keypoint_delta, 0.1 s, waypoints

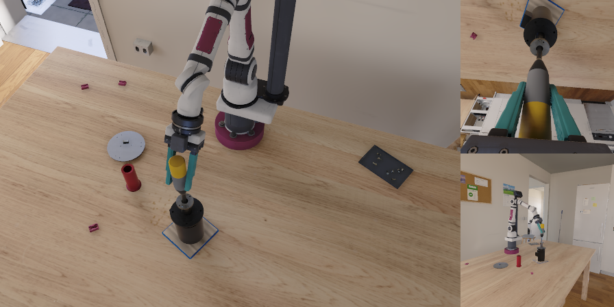R -126 819 499, -18 87 -46, 93 0 -36, 37. Camera 1118, 0 82 58, 100 1 0

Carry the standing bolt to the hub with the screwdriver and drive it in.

R500504500535500487465499513
